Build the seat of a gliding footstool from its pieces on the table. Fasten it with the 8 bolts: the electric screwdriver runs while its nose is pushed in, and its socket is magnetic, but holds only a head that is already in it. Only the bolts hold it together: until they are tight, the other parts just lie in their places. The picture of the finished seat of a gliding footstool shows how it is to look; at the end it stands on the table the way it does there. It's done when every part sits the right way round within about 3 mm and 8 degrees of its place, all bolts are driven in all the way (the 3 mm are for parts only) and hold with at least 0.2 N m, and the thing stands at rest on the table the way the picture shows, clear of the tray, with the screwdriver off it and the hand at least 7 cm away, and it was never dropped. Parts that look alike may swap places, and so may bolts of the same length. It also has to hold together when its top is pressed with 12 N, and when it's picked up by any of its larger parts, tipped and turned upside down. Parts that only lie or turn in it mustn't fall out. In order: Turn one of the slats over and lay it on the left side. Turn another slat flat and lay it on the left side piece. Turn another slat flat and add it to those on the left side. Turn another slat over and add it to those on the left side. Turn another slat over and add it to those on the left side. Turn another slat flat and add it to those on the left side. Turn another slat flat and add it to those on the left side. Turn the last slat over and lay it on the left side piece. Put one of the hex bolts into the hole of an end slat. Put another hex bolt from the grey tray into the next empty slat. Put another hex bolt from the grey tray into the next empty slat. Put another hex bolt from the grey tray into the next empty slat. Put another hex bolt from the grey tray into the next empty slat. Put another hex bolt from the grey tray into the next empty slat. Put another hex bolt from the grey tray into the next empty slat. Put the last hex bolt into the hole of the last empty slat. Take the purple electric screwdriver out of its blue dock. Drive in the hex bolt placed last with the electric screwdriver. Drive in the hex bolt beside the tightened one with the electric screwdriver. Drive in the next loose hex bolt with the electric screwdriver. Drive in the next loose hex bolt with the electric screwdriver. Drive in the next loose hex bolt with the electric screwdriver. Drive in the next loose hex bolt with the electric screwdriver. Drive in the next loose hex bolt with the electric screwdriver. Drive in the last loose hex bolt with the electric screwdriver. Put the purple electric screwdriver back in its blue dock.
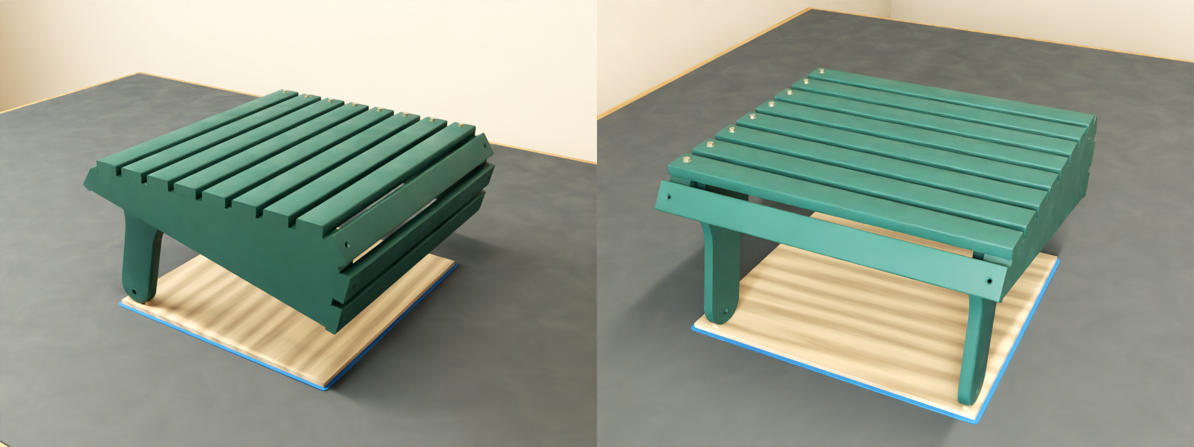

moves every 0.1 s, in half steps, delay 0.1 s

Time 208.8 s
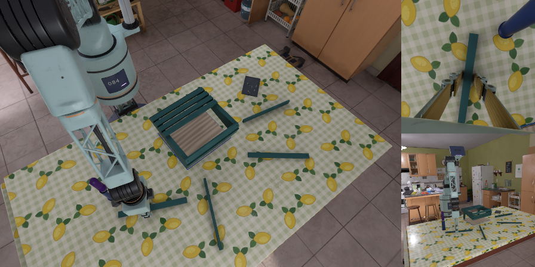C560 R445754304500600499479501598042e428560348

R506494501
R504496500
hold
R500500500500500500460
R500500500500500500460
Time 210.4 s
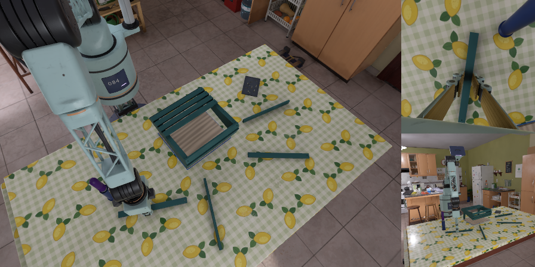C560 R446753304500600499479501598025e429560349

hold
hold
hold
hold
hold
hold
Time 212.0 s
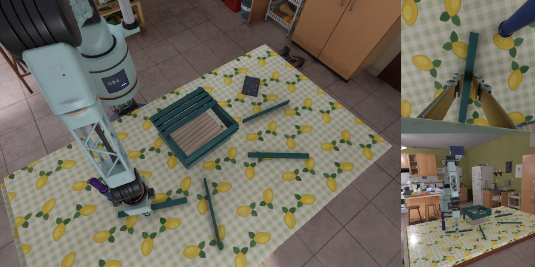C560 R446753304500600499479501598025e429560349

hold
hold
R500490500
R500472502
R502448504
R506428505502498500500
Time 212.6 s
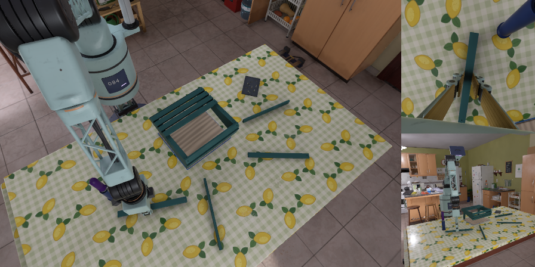C560 R446747304501600499479501598025e428555351

R507412511504496500500
R508400515506492501500
R510396517506490503500
R512398519508488503500
R519406530508488503500
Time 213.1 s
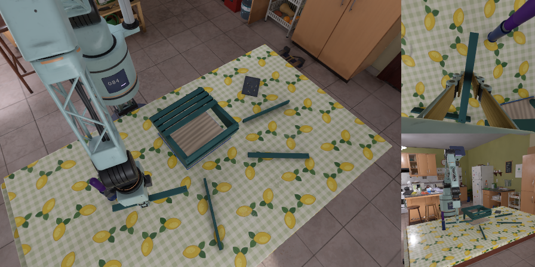C560 R448721309500600501471499596025e425535364

R527416545508488503500
R538430564508488503500
R544444577510488503500
R549462586510488503500
R555476588510486503500
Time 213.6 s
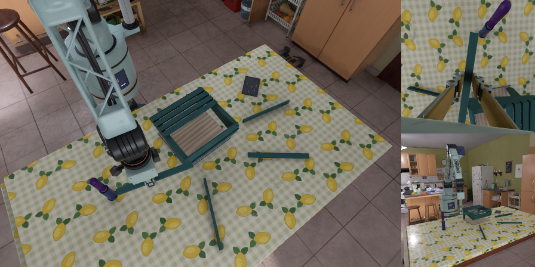C560 R458703326497600505461494592025e430521381

R555486590510486503500
R557492590510488501500
R557496592508488501500
R557498592508488501500
R557500592508488503500
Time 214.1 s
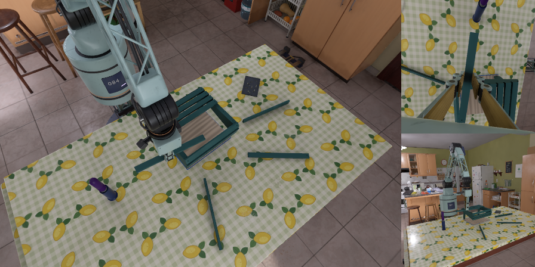C560 R473701351493599509450488586025e442516394

R559502589510488503500
R561502591510488501500
R561502593508488501500
R557500592508490501500
R555502588506492501500
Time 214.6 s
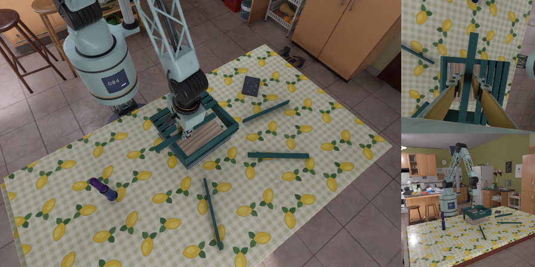C560 R488701373489599512442483580025e453515404

R544512575506494499500
R534526558506496499500
R521532534
R509532513
R500522502
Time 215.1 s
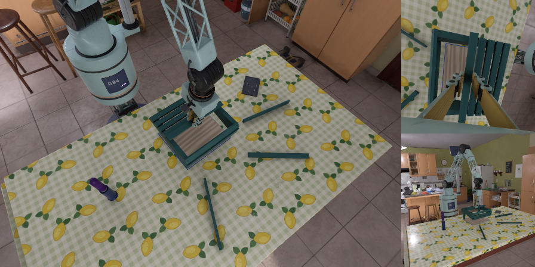C560 R497707389487598515439480577025e465519411

hold
hold
hold
hold
hold
hold
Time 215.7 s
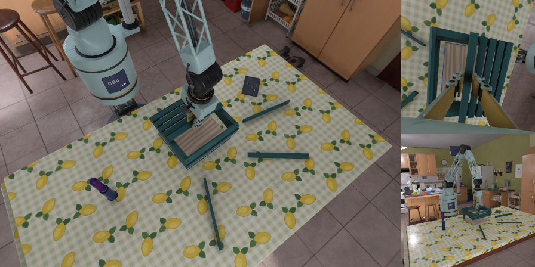C560 R497708389488598515439481577025e465520410

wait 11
R500502500
R500510502
R500516502498500500500
R500516500
R500510500
hold
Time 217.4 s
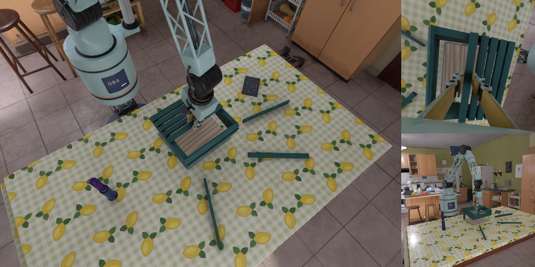C560 R497711389488598515439481577025e467522409

R498502502
R498502504
R498502504
R498502504
R498502504
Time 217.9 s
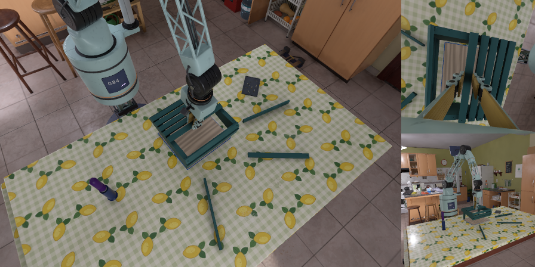C560 R496711390488598514439481577025e467521410

hold
hold
hold
hold
hold
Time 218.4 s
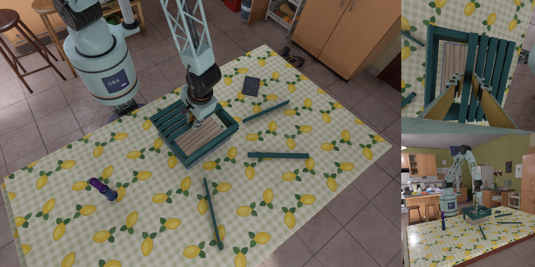C560 R496712390488598514439481577025e467521410

hold
hold
hold
hold
hold
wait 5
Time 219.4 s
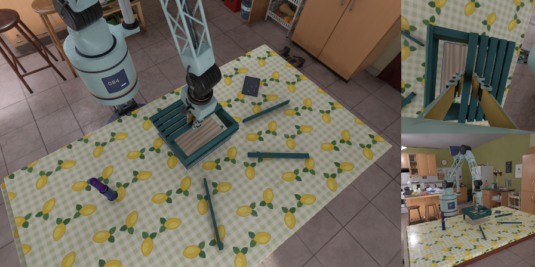C560 R496712390488598514439481577025e467521410

hold
hold
hold
R500500500502500500514
R500500500502500500513
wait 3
R500494500
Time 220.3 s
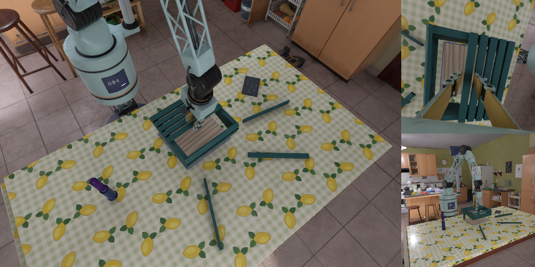C560 R496712390488598515439481577039e467522409

R500484500
R500484500
hold
hold
hold
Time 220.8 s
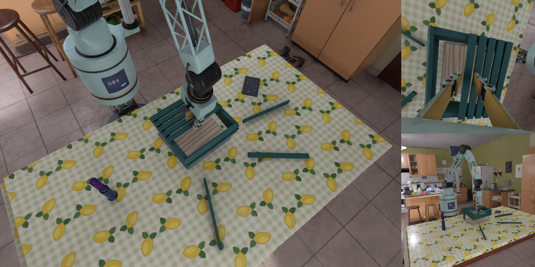C560 R496709390488598515439481577039e466520410

hold
hold
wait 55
R502490500
R502472500
R519464510498500500500
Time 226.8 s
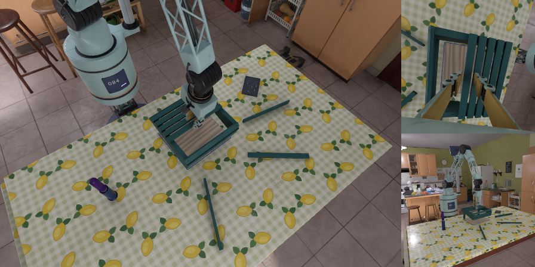C560 R496706390488598515439481577039e464518412

R550470525496500498500
R574482540492502495500
R583492549487504493505
R589498552483504488500
R595500554479504486500
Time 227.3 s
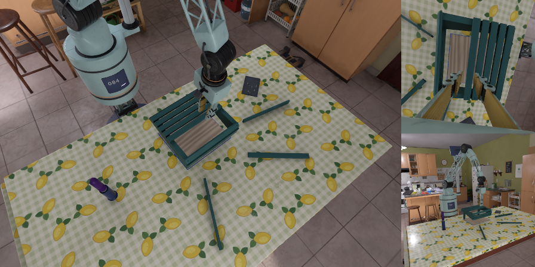C560 R515702400493600505440491580043e470515426

R593500556478506484497
R592498558478506482500
R585498553480504484500
R575500548484504484500
R572502544483504486500
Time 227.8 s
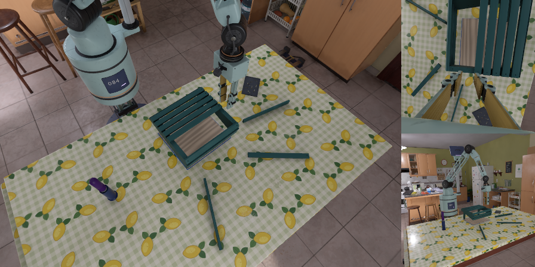C560 R537701414504599487444512582040e478514443

R568502539483504486500
R570502542483504486500
R570504540483504486500
R574506540483502486500
R576512540483502486500
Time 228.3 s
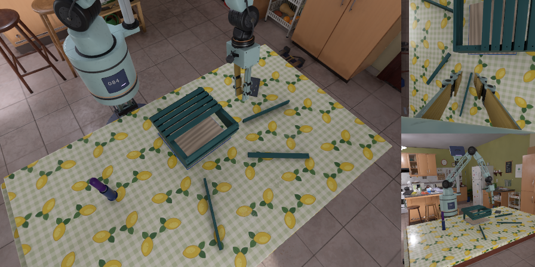C560 R558702426514595471450532580040e489519462

R580518545481504486500
R581528549477506486500
R580542547475506485500
R574560540476504483500
R561578531478504484500
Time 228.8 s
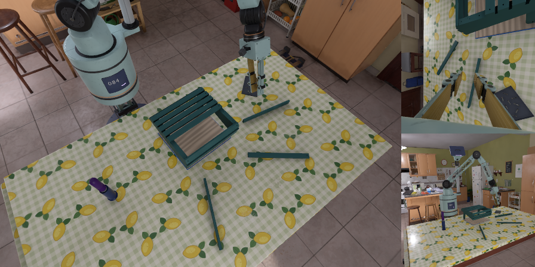C560 R578712439522586453458551575040e505535480

R550588525478502482500
R540594520480502484500
R528592517483502486500
R521582512487500491500
R513566507493498493500
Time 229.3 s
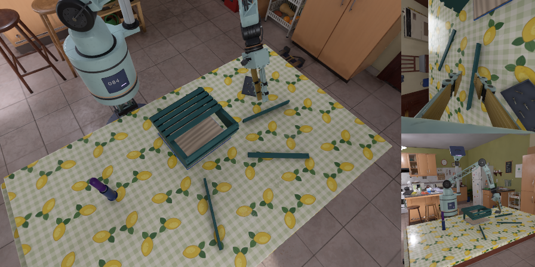C560 R588736444528575440467566567040e522562492

R508548505
R502534502
R500516500
hold
hold
